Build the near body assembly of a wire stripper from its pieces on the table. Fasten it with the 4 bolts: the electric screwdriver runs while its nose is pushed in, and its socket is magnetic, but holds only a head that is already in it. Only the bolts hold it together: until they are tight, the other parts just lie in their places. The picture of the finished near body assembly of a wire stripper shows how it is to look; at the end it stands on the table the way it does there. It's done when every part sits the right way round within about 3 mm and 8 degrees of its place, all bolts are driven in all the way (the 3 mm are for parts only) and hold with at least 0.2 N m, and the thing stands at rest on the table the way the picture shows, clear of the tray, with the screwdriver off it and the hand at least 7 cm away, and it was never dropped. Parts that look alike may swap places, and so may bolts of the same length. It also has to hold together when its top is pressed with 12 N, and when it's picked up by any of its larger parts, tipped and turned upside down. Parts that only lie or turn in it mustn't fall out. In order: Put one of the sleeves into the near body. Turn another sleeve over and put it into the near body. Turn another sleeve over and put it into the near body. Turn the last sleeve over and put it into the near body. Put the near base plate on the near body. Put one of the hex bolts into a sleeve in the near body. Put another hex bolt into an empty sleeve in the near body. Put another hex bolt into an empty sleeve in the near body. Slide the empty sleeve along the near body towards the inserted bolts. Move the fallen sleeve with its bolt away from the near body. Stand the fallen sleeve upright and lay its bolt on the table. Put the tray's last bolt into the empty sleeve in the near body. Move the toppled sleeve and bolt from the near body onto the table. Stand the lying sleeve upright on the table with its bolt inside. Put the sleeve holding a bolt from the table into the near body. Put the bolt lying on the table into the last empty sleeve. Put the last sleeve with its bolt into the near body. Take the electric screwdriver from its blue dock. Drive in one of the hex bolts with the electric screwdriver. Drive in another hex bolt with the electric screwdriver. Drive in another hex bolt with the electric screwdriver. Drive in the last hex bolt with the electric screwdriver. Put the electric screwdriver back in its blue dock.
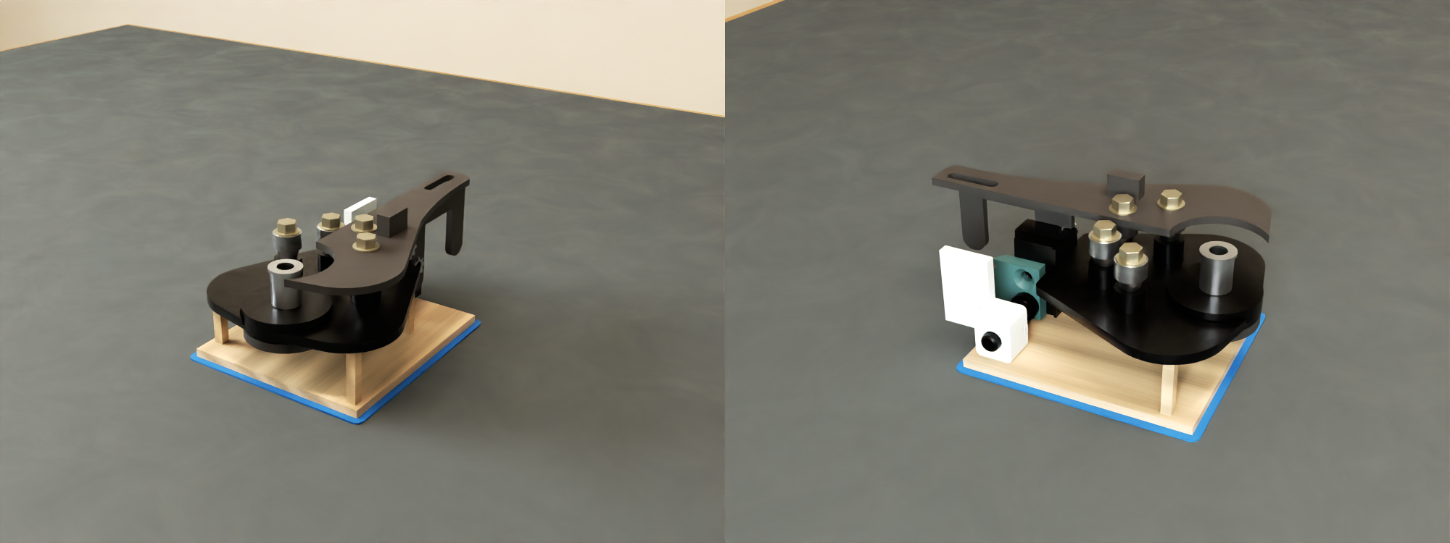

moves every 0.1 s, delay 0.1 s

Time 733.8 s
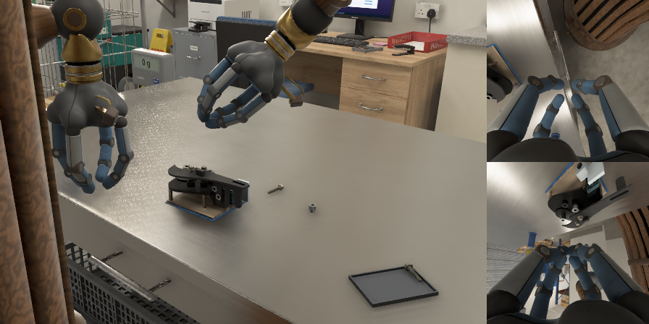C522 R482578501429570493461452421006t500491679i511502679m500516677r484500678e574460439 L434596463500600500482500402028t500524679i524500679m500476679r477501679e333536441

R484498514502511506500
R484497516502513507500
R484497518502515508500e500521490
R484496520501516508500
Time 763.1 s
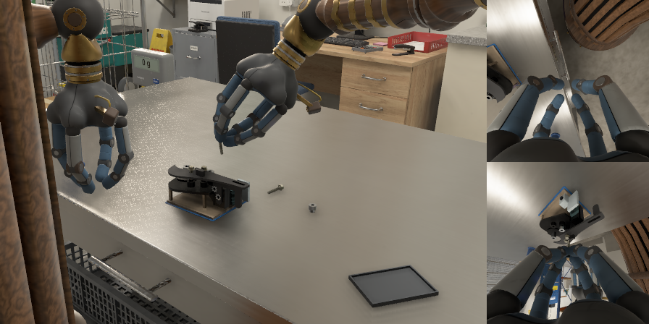C522 R491585494437578492457458420006t500491679i511502680m501517679r483499679e571505406 L434596463500600500482500402028t500524679i524500679m500476679r477501679e333536441

R492513505
R497519500500500501500
R500521499
R500517499
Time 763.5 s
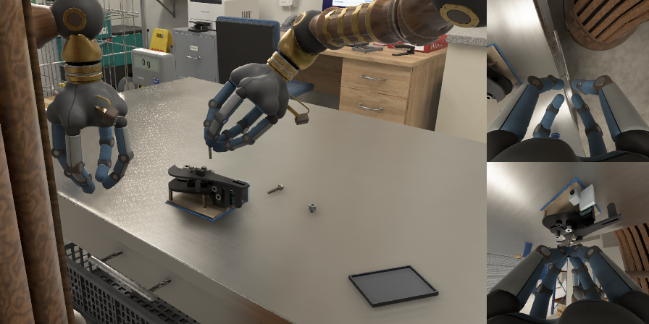C522 R488592496434575490462456419006t500491679i511502680m501517679r483499679e567509409 L434596463500600500482500402028t500524679i524500679m500476679r477501679e333536441

R499508499
hold
hold
hold
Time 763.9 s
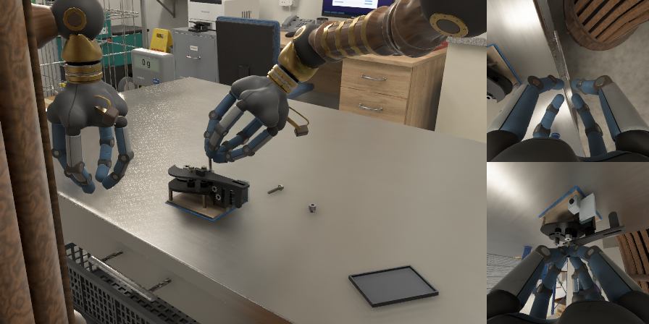C522 R488595496434575490462456419006t500491679i511502680m501517679r483499679e566510408 L434596463500600500482500402028t500524679i524500679m500476679r477501679e333536441

hold
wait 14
R499500500501500500500
R499501500502500501500
R499502500503500503500e498503498
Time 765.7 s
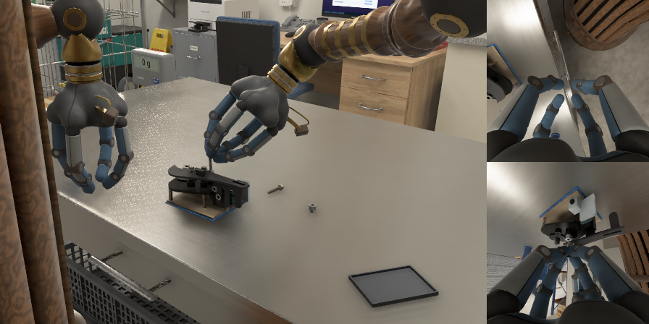C522 R488596496434574491462457418006t500491679i511502680m501517679r483499679e566511408 L434596463500600500482500402028t500524679i524500679m500476679r477501679e333536441

hold
hold
hold
hold
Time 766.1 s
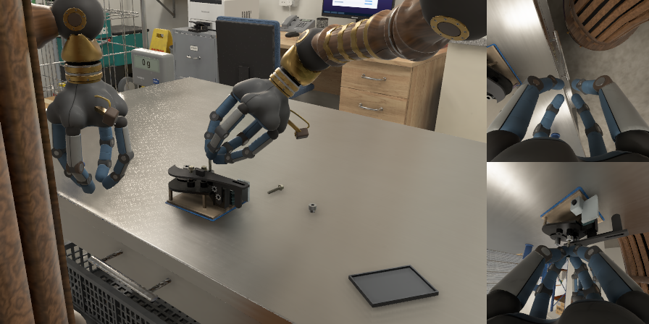C522 R488596496432573493463457417006t500491679i511502680m501517679r483499679e566511407 L434596463500600500482500402028t500524679i524500679m500476679r477501679e333536441

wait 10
R499499498
hold
hold
hold
hold
hold
hold
R499500499
R499501499
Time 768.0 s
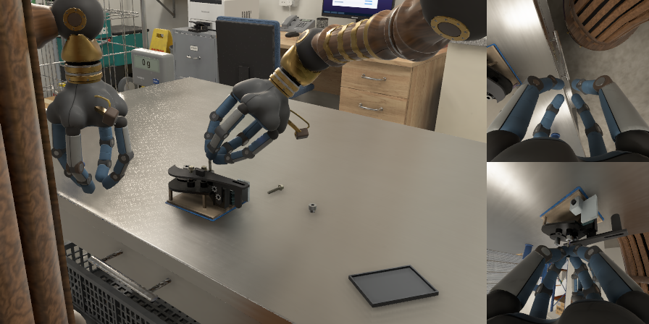C522 R488596496432573493463457417006t500491679i511502680m501517679r483499679e566511407 L434596463500600500482500402028t500524679i524500679m500476679r477501679e333536441

R499501499
R499501499
hold
hold
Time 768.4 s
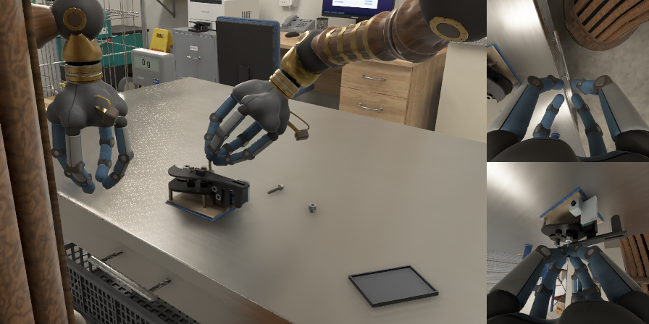C522 R488597496432573493463457417006t500491679i511502680m501517679r483499679e565512407 L434596463500600500482500402028t500524679i524500679m500476679r477501679e333536441

hold
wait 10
R499501499
R499503499
R499503500
